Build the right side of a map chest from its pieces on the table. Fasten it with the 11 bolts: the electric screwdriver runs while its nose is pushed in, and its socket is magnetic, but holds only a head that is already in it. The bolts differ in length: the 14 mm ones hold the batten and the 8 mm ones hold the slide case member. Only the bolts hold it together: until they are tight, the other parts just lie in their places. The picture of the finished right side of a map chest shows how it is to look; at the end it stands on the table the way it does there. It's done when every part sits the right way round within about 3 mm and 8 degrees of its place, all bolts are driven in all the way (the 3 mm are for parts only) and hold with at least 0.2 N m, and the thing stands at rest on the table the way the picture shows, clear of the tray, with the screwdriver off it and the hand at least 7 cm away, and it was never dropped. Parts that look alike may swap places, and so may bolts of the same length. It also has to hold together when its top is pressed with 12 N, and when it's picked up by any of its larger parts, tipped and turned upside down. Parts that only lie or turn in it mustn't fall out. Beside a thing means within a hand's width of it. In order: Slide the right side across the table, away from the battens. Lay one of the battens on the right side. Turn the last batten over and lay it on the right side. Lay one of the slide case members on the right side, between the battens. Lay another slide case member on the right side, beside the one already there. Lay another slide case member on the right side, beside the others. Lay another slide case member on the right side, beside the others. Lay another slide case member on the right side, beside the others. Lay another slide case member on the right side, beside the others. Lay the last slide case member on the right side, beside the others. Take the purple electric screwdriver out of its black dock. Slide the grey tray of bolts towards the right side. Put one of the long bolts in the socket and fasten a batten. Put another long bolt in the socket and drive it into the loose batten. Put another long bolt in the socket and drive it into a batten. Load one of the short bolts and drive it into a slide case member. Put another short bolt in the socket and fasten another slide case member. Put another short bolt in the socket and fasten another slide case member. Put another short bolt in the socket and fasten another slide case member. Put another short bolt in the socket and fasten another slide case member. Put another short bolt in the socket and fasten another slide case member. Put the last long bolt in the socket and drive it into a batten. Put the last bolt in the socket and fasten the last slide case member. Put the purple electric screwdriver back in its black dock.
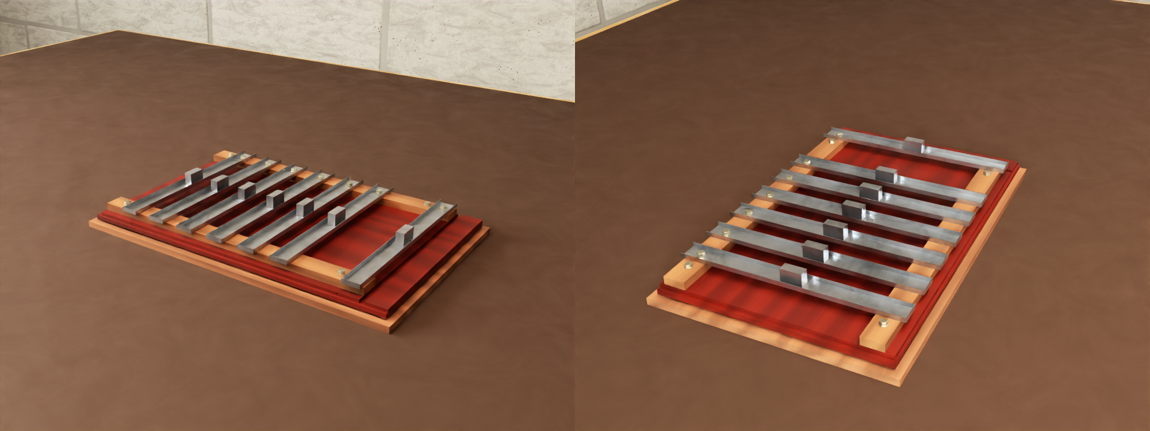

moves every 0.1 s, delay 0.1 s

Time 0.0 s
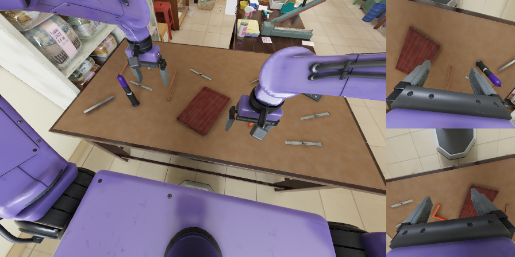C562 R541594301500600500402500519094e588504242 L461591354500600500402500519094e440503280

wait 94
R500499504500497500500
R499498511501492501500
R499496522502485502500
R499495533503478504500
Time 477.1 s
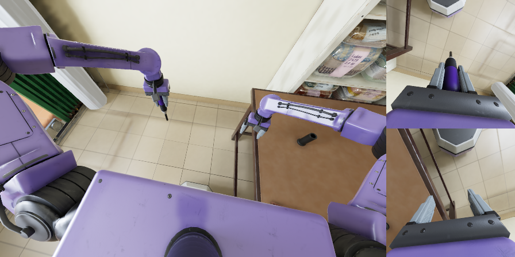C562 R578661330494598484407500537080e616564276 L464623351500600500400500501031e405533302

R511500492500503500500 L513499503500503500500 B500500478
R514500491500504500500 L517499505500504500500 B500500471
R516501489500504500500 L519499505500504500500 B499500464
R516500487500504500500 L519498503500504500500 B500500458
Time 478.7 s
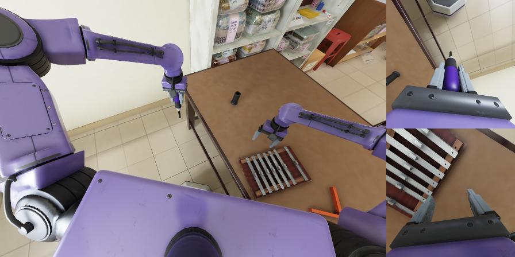C562 R592660318491599485413500549080e625563265 L482622355499600500401499516031e417533307

R504500495500502500500 L506499500500501500500 B500500409
R503499496 L504499500 B500500409
R502499497 L503499500500501500500 B500500409
B500500410
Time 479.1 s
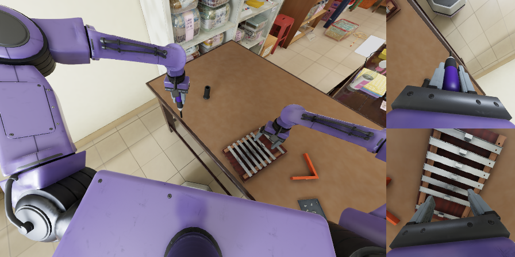C562 R593660317491598485414500551080e626563263 L484622355499600500401499516031e418533308

B500500410
L499498499 B500500411
R498500500 L498498499 B500500413
R497500502500499500500 L496498498 B500500416
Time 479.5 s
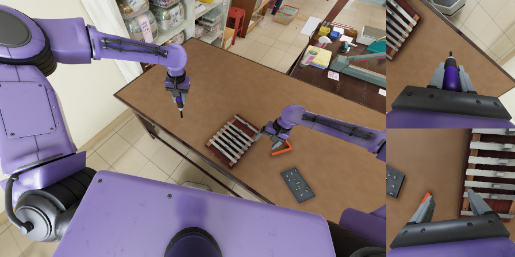C562 R593660316491598485414500551080e626563262 L485622355499600500401499517031e419533308

R496500503 L494499498501499499500 B500500419
R495499505500498500500 L492499499 B500500422
R493499505 L491499499500498500500 B500500426
R492499506500498500500 L490499499500498500500 B500500431
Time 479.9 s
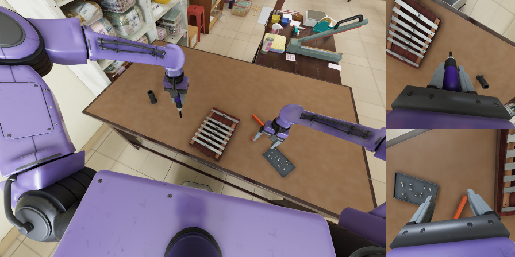C562 R592660318491598485413500550080e625563263 L483622355500600500401500516031e418533308

R492500507500498500500 L489499498500497500500 B500500435
R491500508500497500500 L488499498500497500500 B500500440
R490500509500497500500 L487499498500497500500 B500500445
R489499509500497500500 L486499498500497500500 B500500451
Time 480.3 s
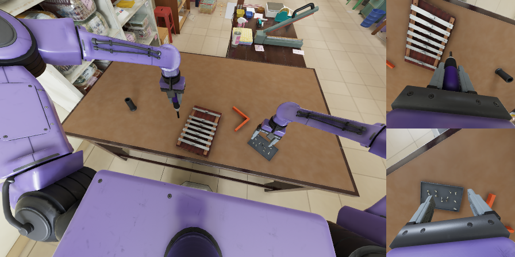C562 R590660320491598485412500547080e624562265 L479622354500600500401500513031e416532307

R489499510500497500500 L485499497500497500500 B500500457
R488499510500497500500 L484499497500497500500 B500500463
R487500511500496500500e492503513 L483499496500496500500 B500500470
R486500511500496500500 L483499497500496500500 B500500476
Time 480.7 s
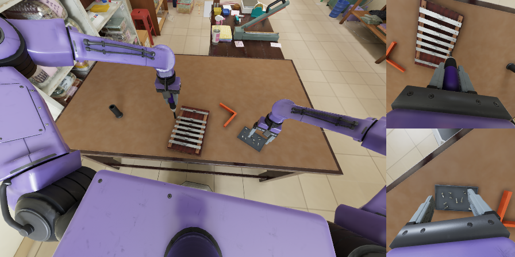C562 R586660323492598484410500544080e622562269 L475622354500600500400500510031e413532306

R486500512500496500500 L482499496500496500500 B500500483
R486499511501496500500 L482499496500496500500e484500494 B500500489
R485499512501496500500 L481499496500496500500
R485499510501496500500e490502513 L482499495499496500500
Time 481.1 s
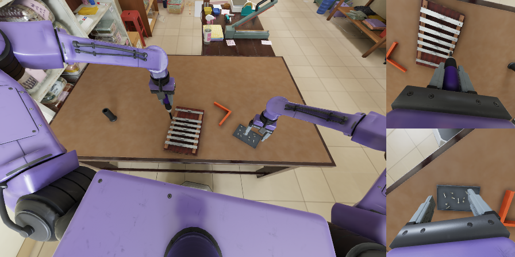C562 R582661327493598484408500540080e619563272 L469622352500600500400500505031e410532305

R487500509500497499500 L485499496
R491500506 L489499497500498500500
R495499504500499500500 L494498498
hold
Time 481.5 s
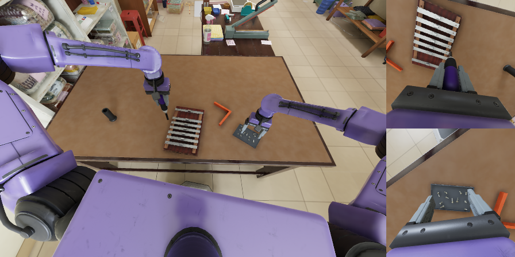C562 R578660330494598484407500537080e617563275 L465621351500600500400500502031e406532302

hold
R500500500
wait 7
R500500500
R500502506
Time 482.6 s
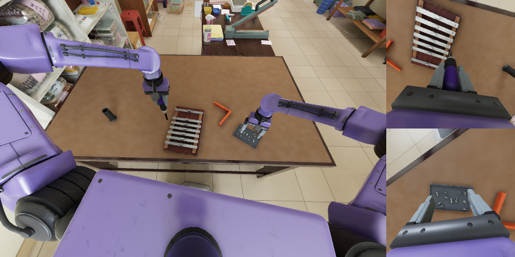C562 R578660330493598484407500537080e616563276 L464621351500600500400500502031e405532302

R500505514
R500510529500499500500
R501516542500498500500
R502520549e468526530
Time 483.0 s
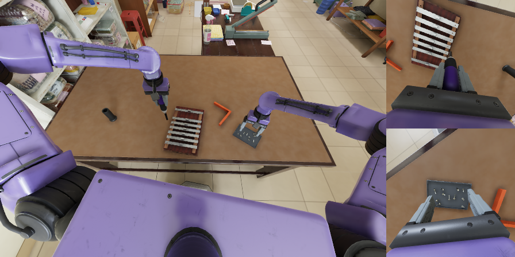C562 R578662336494598484407500536080e614564279 L464621351500600500400500502031e405532302

R502523548500498499500
R502520537
R501516525501499500500
R500510513
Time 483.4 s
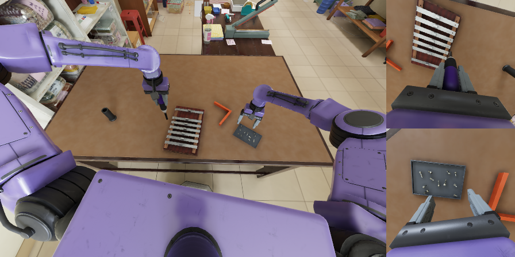C562 R578668350494598483406501535080e603572288 L464621351500600500400500502031e405532301

hold
hold
hold
hold
hold
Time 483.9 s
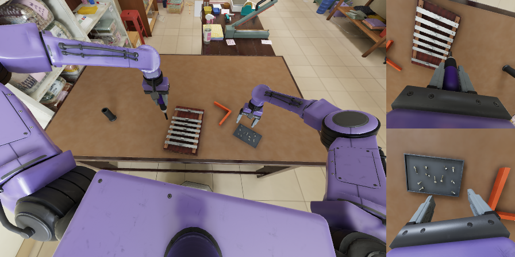C562 R578670352494598484406500534080e600575290 L464621351500600500400500502031e405532302

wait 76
R501500500500500500460
R502498497500500499460
R504496494501500499460
R510491486502501498468
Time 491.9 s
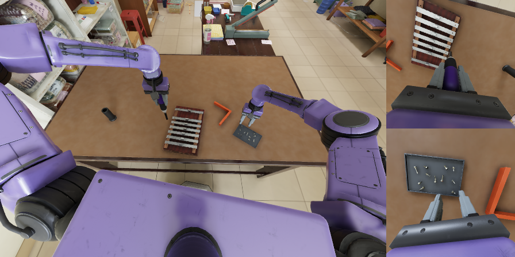C562 R579670352494598484406500534040e600575290 L464621351500600500400500502031e405532302

R517487477504502498500
R526484466506504496500e542474467
R533484455509506495500 Le500498501
R538486449511507494500
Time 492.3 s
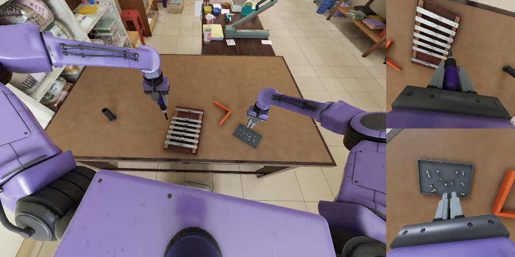C562 R585667344497599489407502537008e608570284 L464622351500600500400500502031e405533302

R539488445512508494500
R540488444513508494500
R541488442513509494500
R540490444512508494500
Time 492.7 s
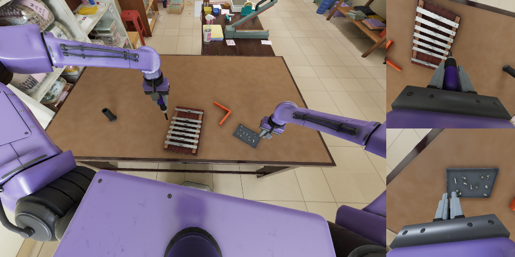C562 R597662327504600503411502545008e624563265 L464621351500600500400500502031e405532302

R537491450511508495500
R529494460509506496500
R521496471507505497500
R513499482
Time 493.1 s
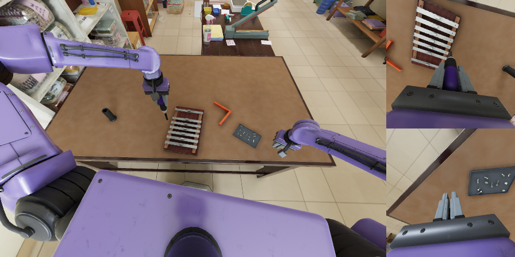C562 R608660312510598515415500552008e633565239 L464621351500600500400500502031e404532302

R507500491
hold
hold
hold
